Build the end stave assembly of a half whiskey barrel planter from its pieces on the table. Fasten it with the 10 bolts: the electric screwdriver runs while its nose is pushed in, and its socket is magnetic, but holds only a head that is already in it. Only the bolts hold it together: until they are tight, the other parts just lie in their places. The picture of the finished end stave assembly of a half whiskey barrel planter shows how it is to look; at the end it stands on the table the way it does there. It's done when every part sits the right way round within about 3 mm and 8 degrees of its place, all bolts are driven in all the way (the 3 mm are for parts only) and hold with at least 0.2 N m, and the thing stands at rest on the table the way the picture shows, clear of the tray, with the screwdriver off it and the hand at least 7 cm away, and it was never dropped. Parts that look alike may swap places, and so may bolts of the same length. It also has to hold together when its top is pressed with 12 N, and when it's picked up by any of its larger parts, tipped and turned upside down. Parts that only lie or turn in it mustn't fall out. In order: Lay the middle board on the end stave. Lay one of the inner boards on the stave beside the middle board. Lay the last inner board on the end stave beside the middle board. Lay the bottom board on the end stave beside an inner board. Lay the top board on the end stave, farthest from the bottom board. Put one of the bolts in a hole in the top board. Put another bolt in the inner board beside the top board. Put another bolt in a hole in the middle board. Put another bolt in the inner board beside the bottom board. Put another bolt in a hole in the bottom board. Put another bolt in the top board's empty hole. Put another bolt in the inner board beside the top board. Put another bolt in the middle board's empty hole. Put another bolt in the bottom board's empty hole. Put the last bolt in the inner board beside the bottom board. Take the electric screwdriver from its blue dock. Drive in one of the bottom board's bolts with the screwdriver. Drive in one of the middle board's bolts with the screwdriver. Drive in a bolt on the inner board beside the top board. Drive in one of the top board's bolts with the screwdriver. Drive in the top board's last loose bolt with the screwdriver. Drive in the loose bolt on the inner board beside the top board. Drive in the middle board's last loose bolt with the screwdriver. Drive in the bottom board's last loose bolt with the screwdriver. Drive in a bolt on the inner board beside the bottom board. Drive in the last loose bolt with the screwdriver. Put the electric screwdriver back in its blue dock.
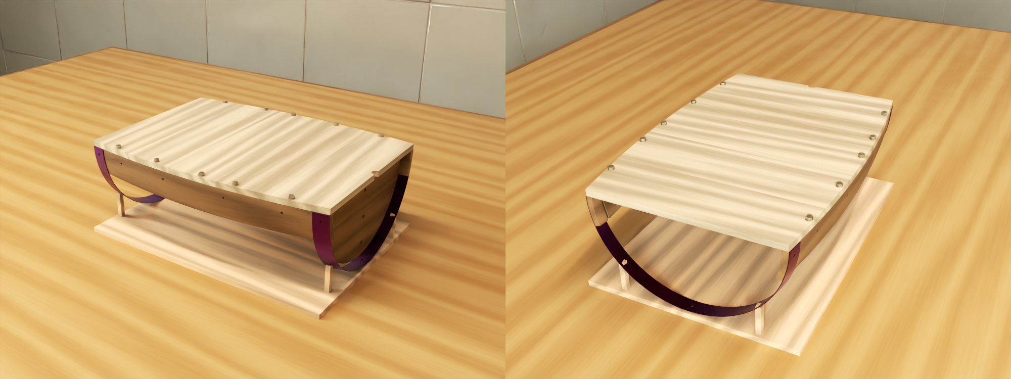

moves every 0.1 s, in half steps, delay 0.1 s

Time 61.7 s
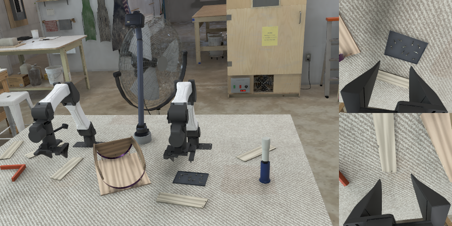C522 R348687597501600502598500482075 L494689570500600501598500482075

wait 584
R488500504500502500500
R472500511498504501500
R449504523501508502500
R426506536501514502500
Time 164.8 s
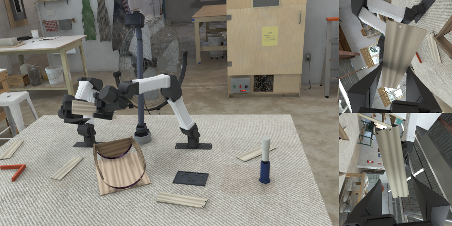C522 R387638619569469434507413549075 L400638616418533546499581441061

L571572484439482446500
L579586473436488441500
L569608463439498438500
L552624454446504438500
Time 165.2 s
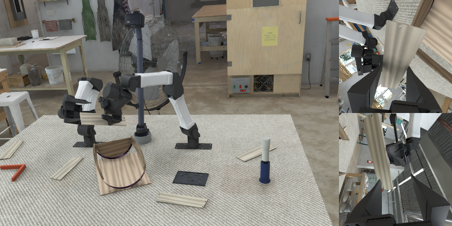C522 R387638619569469434507413549075 L411653613432570521528552419061

L544622447449510439500
L539610447453514443500
L536584453462514450500
L528562464470512462500
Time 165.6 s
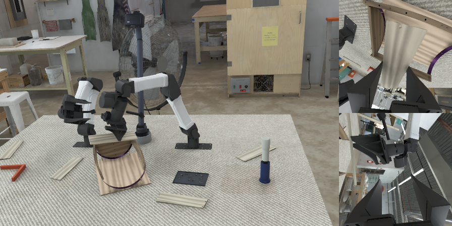C522 R387638619569469434507413549075 L419673604461592499535513407061

L519542476478508476500
L509528486487506489500
L501524493
L496522497497502499500
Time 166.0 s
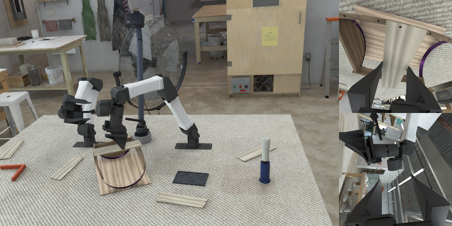C522 R387638619569469434507413549075 L422680600474596489532498405061

hold
L499506498
hold
L498500501
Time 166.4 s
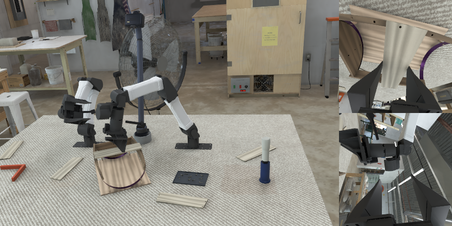C522 R387638619569469434507413549075 L422682599474596489531497405061

hold
hold
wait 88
L495500498
L487504498499498503500
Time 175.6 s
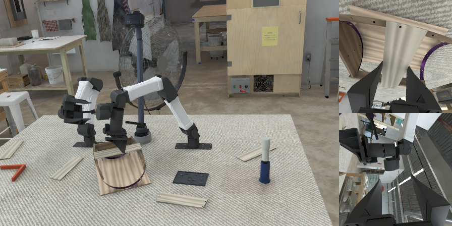C522 R387638619569469434507413549075 L422683600474596489531497405061

L487508498
L493510499500498500500
L498510501
L498510501502500499500
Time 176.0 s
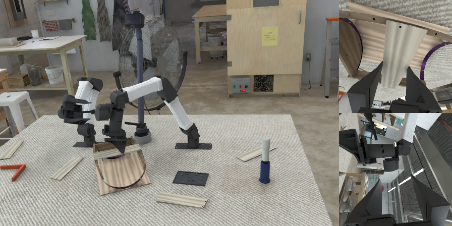C522 R387638619569469434507413549075 L421684600474596489532497405061

L499510503
hold
L499510503501500497500
hold
hold
L499508503
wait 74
L501508502502500499515
L500508500502500499507
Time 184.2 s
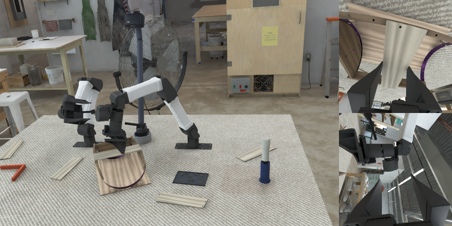C522 R387638619569469434507413549075 L421684599474596489532498405069

L500508500
hold
hold
hold
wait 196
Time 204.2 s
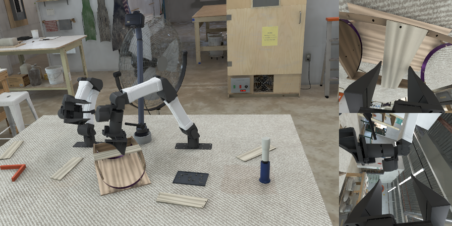C522 R387638619569469434507413548075 L421685599475596489532498405068

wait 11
L500494500
L500480500501500497500
L511462487500492500500
L529454466498480501500
L556464447498466501500
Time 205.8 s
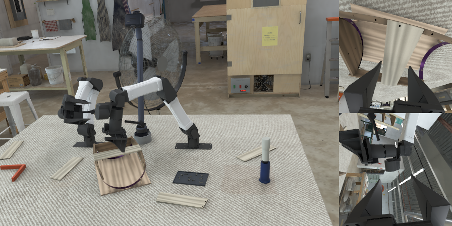C522 R387638619569469434507413548075 L423680597476596488536498407068

L580478429498452501500
L599482422498444501500
L611484424500440500500
L619486429500438500500
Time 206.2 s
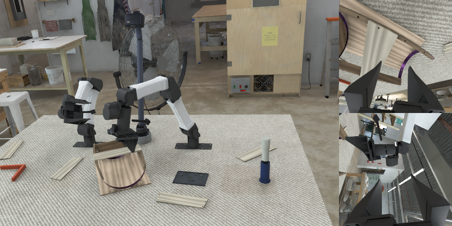C522 R387638619569469434507413548075 L438677585481596481562497422068

L625490432499436498500
L631492443499436498500
L631494452499436498500
L630494464500436500500
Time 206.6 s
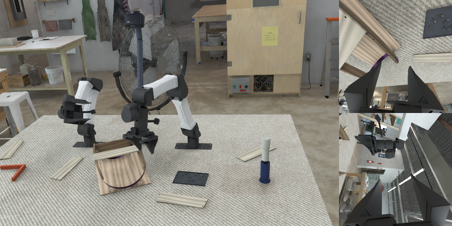C522 R387638619569469434507413548075 L460676574490596475587496450068

L631492470500434500500
L634492478498432501500
L637494488497430499504
L638496498497430499500
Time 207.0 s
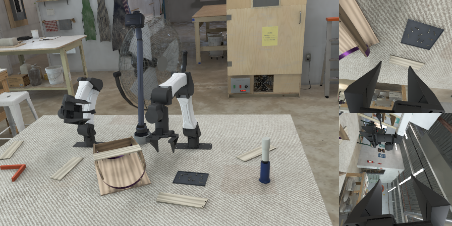C522 R387638619569469434507413548075 L482675569501596472599496488072

L638498507497430499497
L636500515497430499500
L632504522497428499500
L633510523497426499500
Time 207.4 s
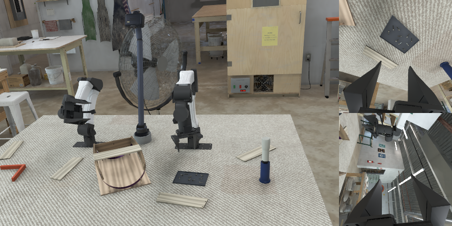C522 R387638619569469434507413548075 L506675570513596474595495529069

L633518523497426499500
L635524522497426499500
L634528525496426497500
L632528533496426497500
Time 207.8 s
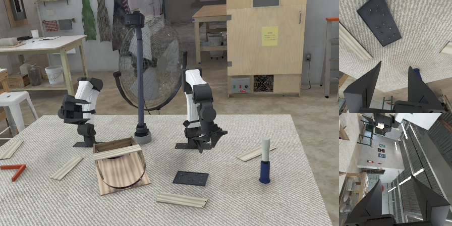C522 R387638619569469434507413548075 L529679573524595481574495567069

L628532542496426497500
L620534553496428497500
L615536561497428495500
L613536571497428495500
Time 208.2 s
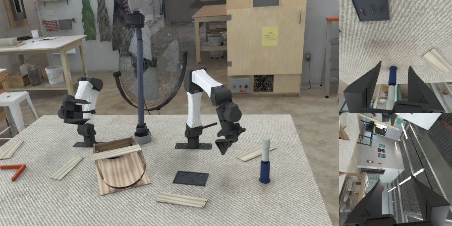C522 R387638619569469434507413548075 L550685581532594491539496592069

L608536578497428495500
L602536588495428496500
L594536594497430495500
L587534603497430495500
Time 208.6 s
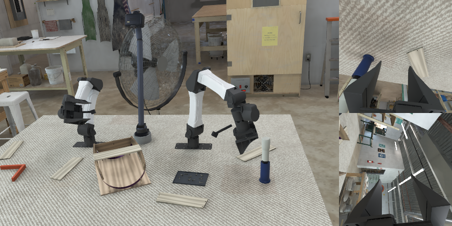C522 R387638619569469434507413548075 L568691595536593503497497600069

L578532606498430492500
L568528604498434492500
L555528598499442494500
L540528578498454496500
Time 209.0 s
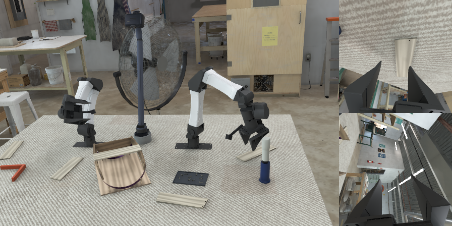C522 R387638619569469434507413548075 L581697612536592516460499592069

L527532558499466498500
L516538537502478499500
L507544521503488501500
L501544511
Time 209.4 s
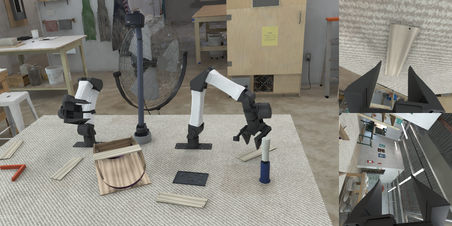C522 R387638619569469434507413548075 L585702620534592521446500584069

L498540505
L499528503
hold
hold
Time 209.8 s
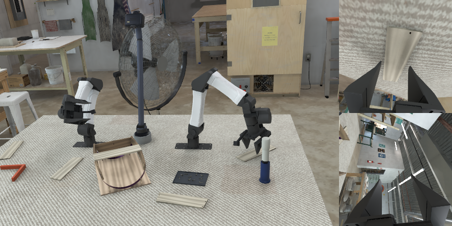C522 R387638619569469434507413548075 L584707620533592522446500584069

L500504504
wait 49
L500506504
L505510509502500499500
L507514510501500497500
L508518507
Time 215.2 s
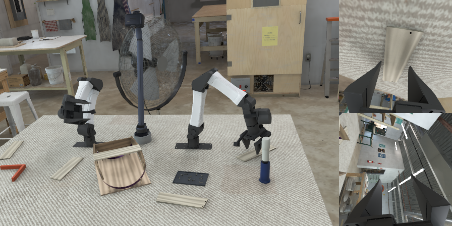C522 R387638619569469434507413548075 L585708621534592522446500584069

L506520506500500500500
L505518504
L502514504
L501510502
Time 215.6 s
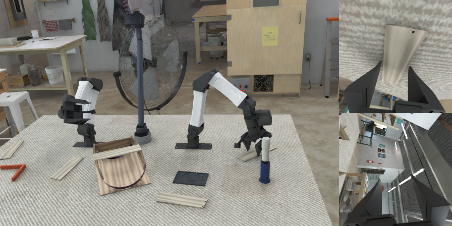C522 R387638619569469434507413548075 L586710621534591522446501584069

hold
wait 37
L500502500
L502502499500500500495
hold
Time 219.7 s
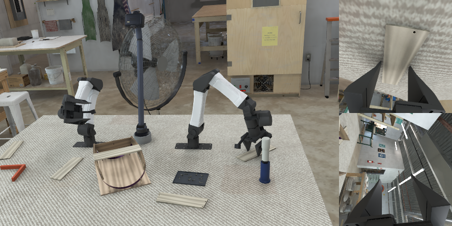C522 R387638619569469434507413548075 L586711621534591522446501584064

L503500501500500500495
hold
L502502499500500500495
hold
L503500501500500500495
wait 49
L502490499
L504470498499500498500
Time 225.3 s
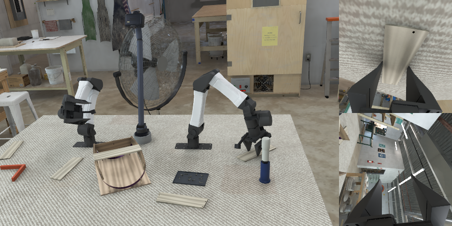C522 R387638619569469434507413548075 L586711621534591522446500584061

L500452487498508496500
L488438461496520497500
L471432434497534499500
L453430409498548501500
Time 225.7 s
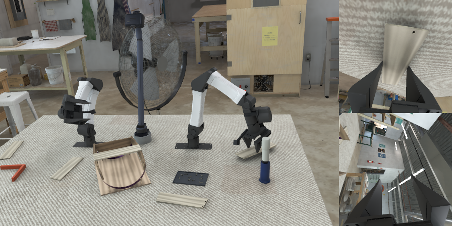C522 R387638619569469434507413548075 L584703616536592518454501589061

L437432400498556501500
L425434400498560501500
L413434406500562500500
L405430413500562500500
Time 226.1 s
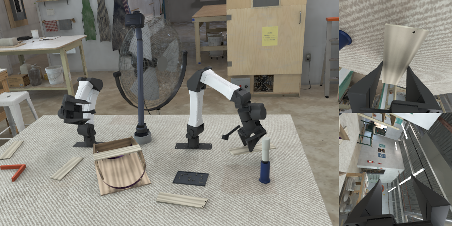C522 R387638619568469434507413548075 L571692599538592505486500599061

L396426422501564502500
R501500502 L391426434501564502500
L386428446500564500500
L384434454500564500500
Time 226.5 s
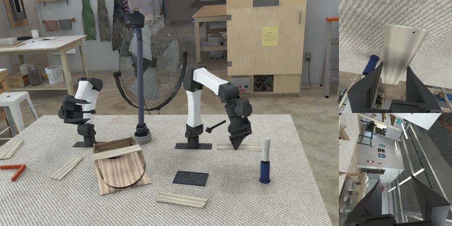C522 R387638619569469434507413548075 L553681587536593492524499597061

L385448451500566500500
L384468440500570500500
L376482435500572500500
L371492438500574500500
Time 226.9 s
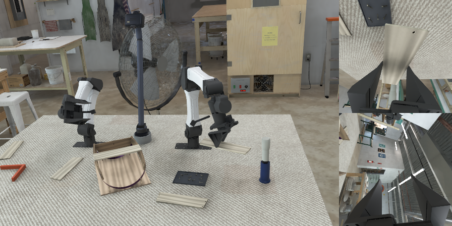C522 R387638619569469434507413548075 L532675577530593478560499580061

L367498447500572500500
L361498457500572500500
L359496467500570500500
L359494479500570500500
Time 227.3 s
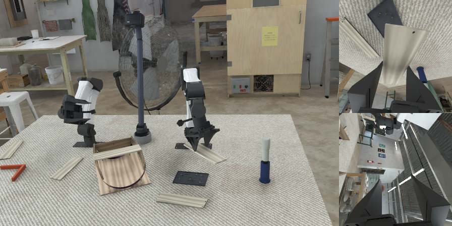C522 R387638619569469434507413548075 L509675570518593469588499548061

L357496489500570500500
L356496498499568498500
L353498507497568499500
L355498517497568499500
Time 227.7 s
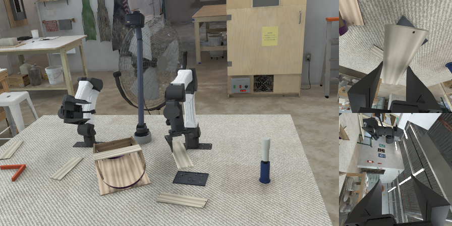C522 R387638619569469434507413548075 L485675569505593465600498509061

L358500527498566501500
L361500537498566501500
L364500546498566501500
L369500557497564499500
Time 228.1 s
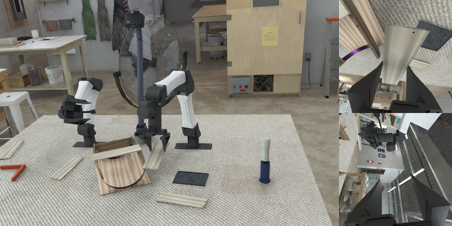C522 R387638619569469434507413548075 L461675575491593465595498470061

L375500568497564499500
L375498577496564500500
L381498583496562502500
L387500589496562502500
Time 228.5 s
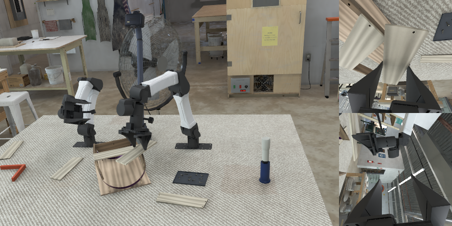C522 R387638619569469434507413548075 L440676588479593470578497437061

L393500597496562502500
L399500603496560502500
L408500600496556502500
L424498591499550503500
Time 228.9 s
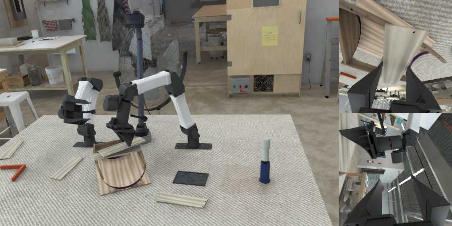C522 R387638619569469434507413548075 L423676605470593478552496414061

L442500577498542501500
L461504558500530500500
L476508536500520500500
L489510513499510503500
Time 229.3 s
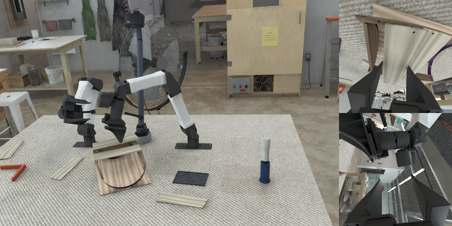C522 R387638619569469434507413548075 L416677616466593484533496406061

L494512497
L499516494
L499512494499500503500
hold
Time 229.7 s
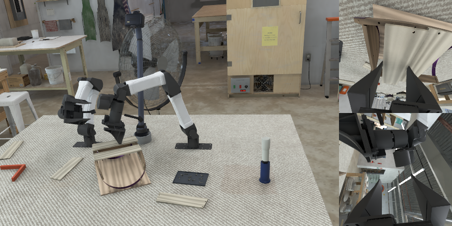C522 R387638619569469434507413548075 L416680615466593484532496405061

hold
hold
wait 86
L498496496
L499500494496500502500
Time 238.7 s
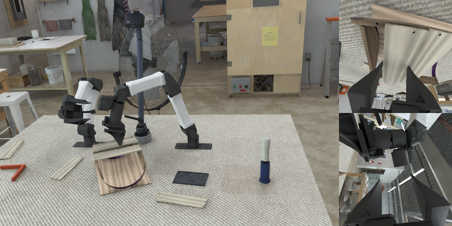C522 R387638619569469434507413548075 L416681615466593484532496405061

L501504493
L501504490496500502500
L499504494
L500502496
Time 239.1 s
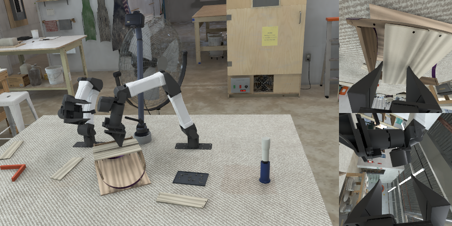C522 R387638619569469434507413548075 L416683615466593484532495405061

L500502496498500501500
L502500495
L502500492
L501500490497498499500
L502500487
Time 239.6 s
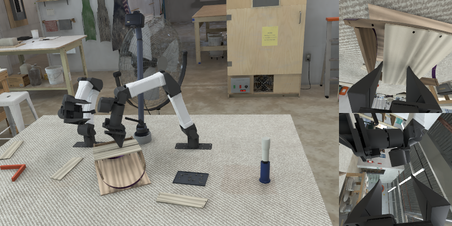C522 R387638619569469434507413548075 L416683614466593483532495405061

hold
hold
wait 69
L501498490497498499514
L501498493497498499507
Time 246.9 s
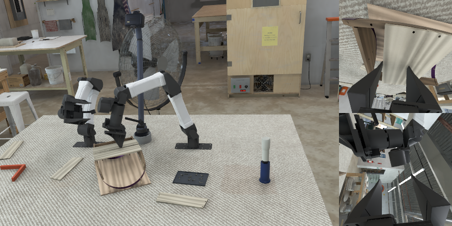C522 R387638619569469434507413548075 L416683614466593483532495406061

hold
hold
hold
L500500496
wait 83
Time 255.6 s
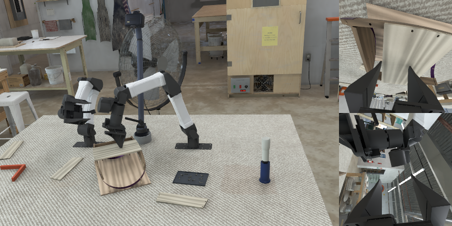C522 R387638619569469434507413548075 L416683613467593482533494406068

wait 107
R498500501502500499500
R490496490504502498500 L499492498499500498500
R480490476506508494500 L500480500
R461482453510516490500 L507462487499494503500
R441476434515522485500 L516446471499488507500
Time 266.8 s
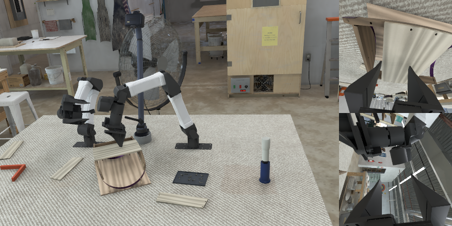C522 R384637616565469431506411545075 L417680613467593482533494406068

R421474418519530481500 L534448445497480511500
R407474407522534477500 L555454416492470515500
R397478406523538476500 L574458401491464516500
R390482405523538476500 L584462400489460517500
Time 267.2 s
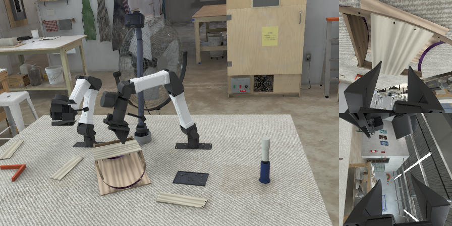C522 R370633601547471416502406533075 L424673601464589474548494412068

R383490413523540476500 L590464406489460517500
R377496419526540477500 L597466411489460517500
R371506426526542477500 L602468415488460516500
R368512433526542477500 L608470421485458515500
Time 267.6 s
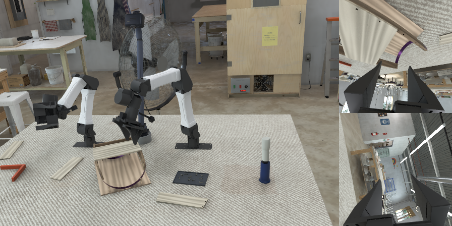C522 R350632587522480405495402520075 L440667584463583459567494426068

R365520439526542477500 L611470431485458515500
R362524447527540479500 L615468440485460515500
R359528458527540479500 L617468448484460513500
R358532468527542479500 L617470455483460511500
